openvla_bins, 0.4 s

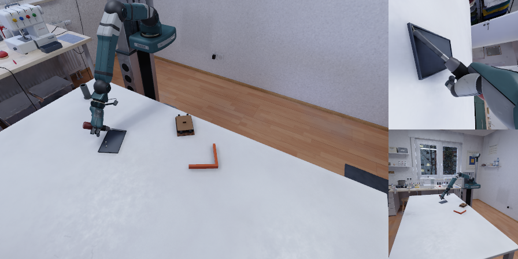R -501 23 1021, -52 71 47, 32 67 -67, 0, tips 35 65 102, 21 40 64, 5 40 64. Base. Camera 780, 2 -70 -71

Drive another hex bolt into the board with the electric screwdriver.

130 134 123 140 116 125 0 128 128 128 127 128 128 128 128 128 128 128 128
